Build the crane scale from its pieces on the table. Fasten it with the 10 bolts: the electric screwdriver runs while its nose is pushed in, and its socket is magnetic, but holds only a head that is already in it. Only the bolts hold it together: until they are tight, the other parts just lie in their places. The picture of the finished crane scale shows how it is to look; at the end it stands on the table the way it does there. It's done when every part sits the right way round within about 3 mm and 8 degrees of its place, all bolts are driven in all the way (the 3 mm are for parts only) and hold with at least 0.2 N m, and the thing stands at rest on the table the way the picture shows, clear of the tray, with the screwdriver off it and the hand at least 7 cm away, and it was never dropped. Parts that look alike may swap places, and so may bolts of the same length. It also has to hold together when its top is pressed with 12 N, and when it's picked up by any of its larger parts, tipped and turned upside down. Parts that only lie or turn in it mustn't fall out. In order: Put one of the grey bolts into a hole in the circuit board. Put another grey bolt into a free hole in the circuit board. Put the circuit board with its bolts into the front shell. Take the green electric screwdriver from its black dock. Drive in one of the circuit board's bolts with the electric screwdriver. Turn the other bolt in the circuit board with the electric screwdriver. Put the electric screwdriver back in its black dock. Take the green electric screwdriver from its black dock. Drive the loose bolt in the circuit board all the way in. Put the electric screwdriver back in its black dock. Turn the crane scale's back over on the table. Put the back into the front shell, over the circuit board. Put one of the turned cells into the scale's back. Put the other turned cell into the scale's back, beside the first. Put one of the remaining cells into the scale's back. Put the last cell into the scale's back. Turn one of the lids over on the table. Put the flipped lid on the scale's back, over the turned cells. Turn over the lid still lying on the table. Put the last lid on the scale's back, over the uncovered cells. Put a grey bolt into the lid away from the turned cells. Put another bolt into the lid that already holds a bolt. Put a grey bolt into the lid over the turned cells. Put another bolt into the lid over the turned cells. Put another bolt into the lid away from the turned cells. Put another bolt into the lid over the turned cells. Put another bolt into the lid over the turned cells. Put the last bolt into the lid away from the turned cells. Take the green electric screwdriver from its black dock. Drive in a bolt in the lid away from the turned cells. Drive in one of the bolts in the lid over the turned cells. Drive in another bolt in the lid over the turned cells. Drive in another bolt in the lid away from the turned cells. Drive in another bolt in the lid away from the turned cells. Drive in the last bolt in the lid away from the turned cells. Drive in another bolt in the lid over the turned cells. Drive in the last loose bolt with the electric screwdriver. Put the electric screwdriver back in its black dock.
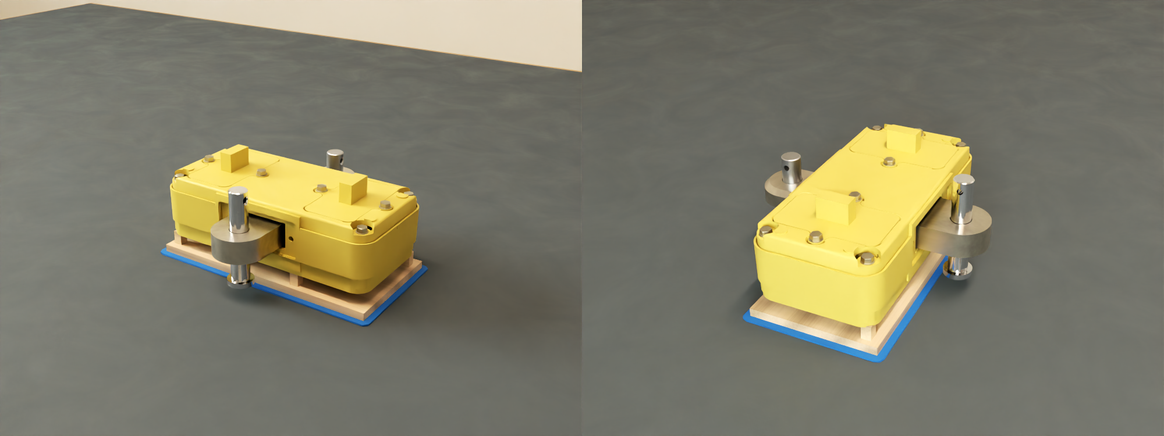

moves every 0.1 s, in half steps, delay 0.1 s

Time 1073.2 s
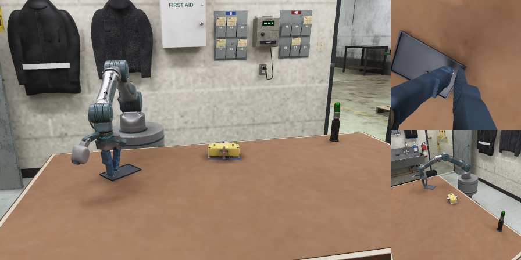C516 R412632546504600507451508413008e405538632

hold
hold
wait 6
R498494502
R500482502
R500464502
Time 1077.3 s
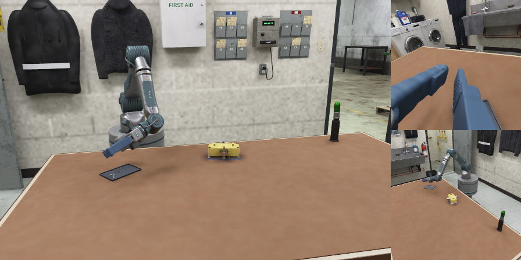C516 R407610544435529430441538571016e428522650

R502506502530454544500
R502520502524462535500
R500540502517476523500
R500556502509488512500
R500564502
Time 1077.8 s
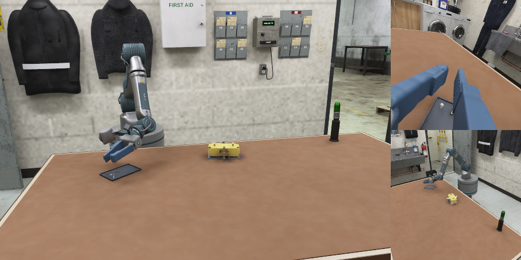C516 R408616544452529417414500551016e423519651

R500560500500498500500
R500542502
R500522504
R500508504
hold
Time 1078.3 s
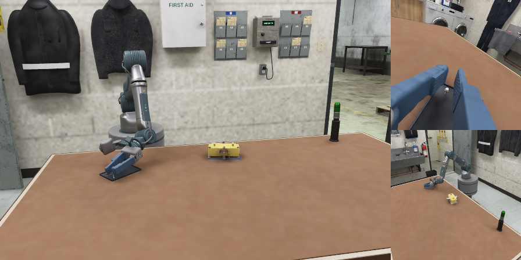C516 R408628544453529417413499549016e425527644

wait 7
R500498502500500500496
R502500502
R504504502
R504508500
R504508500
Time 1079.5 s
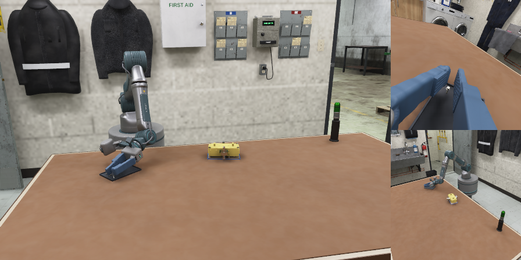C516 R409629544453529417413499549012e425528643

R502504500
R500500502
hold
hold
R500498502500500500497
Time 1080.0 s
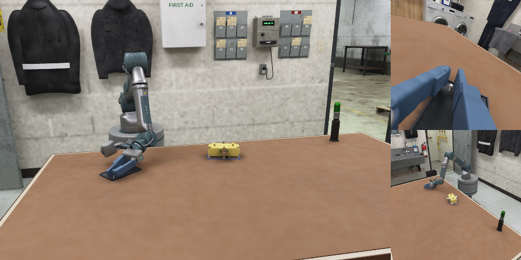C516 R409631544453529417413499549012e426529642

hold
hold
R498496502500500500488
hold
hold
hold
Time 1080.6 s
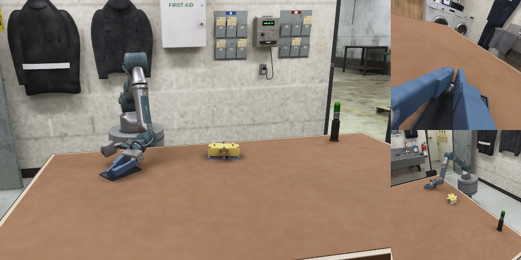C516 R409631544452529417413499549006e426529642

hold
R500496502
R500492502
R500482502
R498472502
R498472502
R500478502
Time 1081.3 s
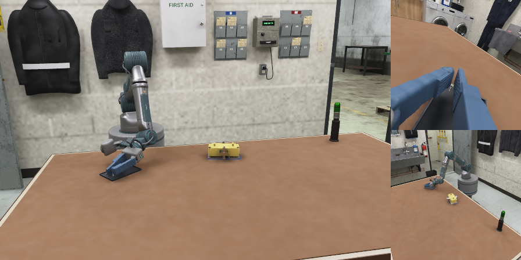C516 R409628544453529417413499549006e425528643

R500486502
hold
hold
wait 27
R500496502
R510496508498498500500
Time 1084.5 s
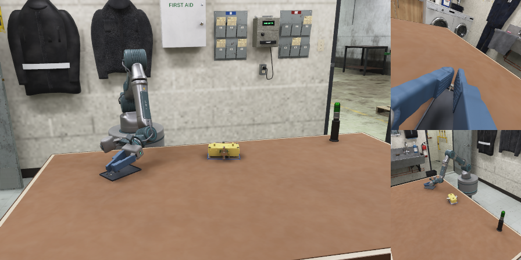C516 R409626544452529417413499549006e425526645

R521494515498494500500
R541490528498490500500
R558486541500486500500
R577484552498484500500
R587486555498482502500
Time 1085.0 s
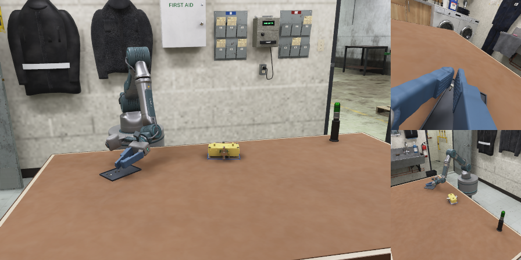C516 R419624550459528413409500542006e428523648

R591488553498480502500
R588488551498480502500
R588486551498480500500
R589484553496480500500
R587482557496480502500
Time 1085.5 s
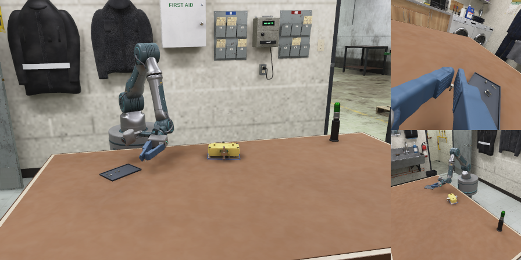C516 R443621563475526407403499526006e437519658

R585484560498480502500
R583486558498480500500
R583488554498480500500
R586488550498480500500
R587486553498480500500
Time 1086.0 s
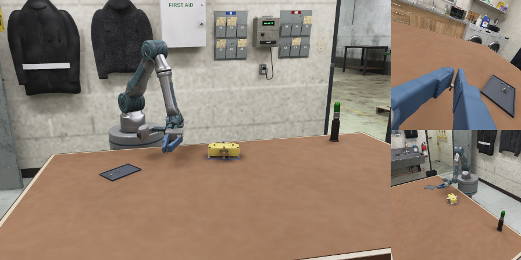C516 R463618577490524403401499510006e446516668

R589484555496478500500
R591484557496478500500
R591484557498480500500
R591484557498480500500
R589486557498478498500
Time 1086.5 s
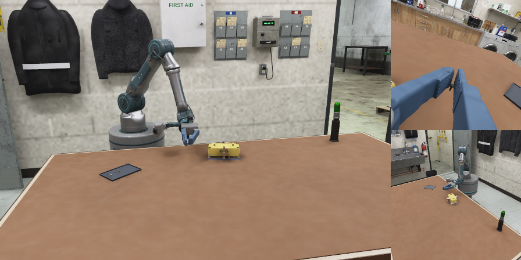C516 R489615592509521403400498491006e453514678

R589488557498478498500
R585488552498480500500
R578488548498482500500
R558490537498486500500
R537492524498490500500
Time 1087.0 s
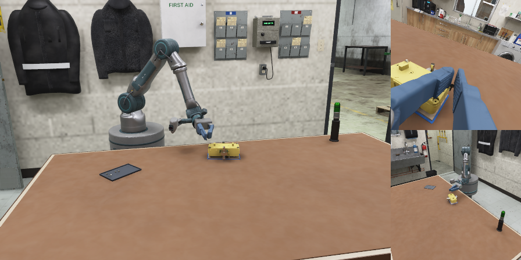C516 R512612605525520405403499474006e459514687

R517496513
hold
hold
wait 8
R498500504
R498504504
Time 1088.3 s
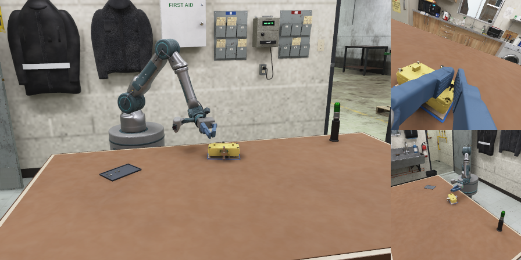C516 R515612608528519406404498471006e460515688

R498506504
R498506504
R496506504
R498508504
R498508506
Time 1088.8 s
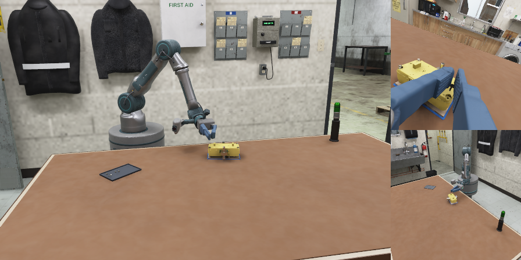C516 R515614608528519406404498471006e461516688

R498508506
R496508504
R498508502
R498508502
R496506502
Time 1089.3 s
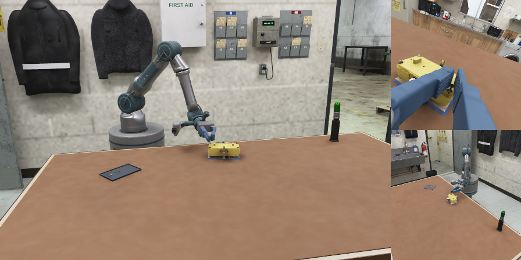C516 R514617609528519406404498471006e463518687

R496504502
R498502502
hold
R500498500
R498498500
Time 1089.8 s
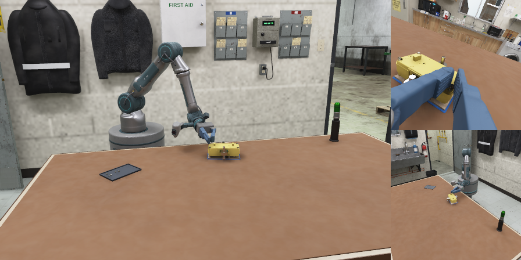C516 R514619609528519406404498471006e464519687

hold
R498498500
R500500500
hold
R500500502
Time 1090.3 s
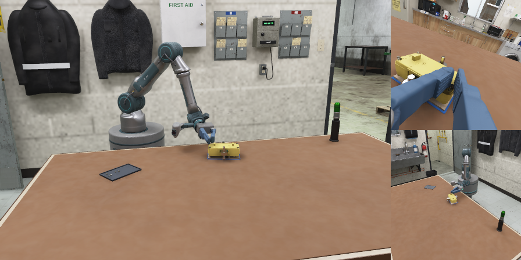C516 R514619608528519406404498471006e464519686

R498500504
R498502504
hold
R498496502
hold
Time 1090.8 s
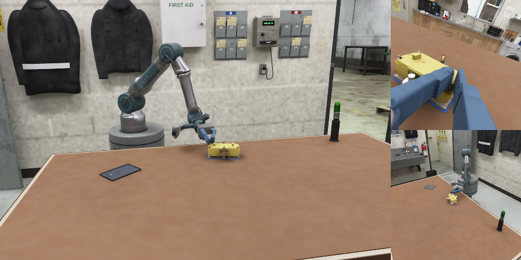C516 R514620608528519406404499471006e465520686

hold
hold
hold
hold
hold
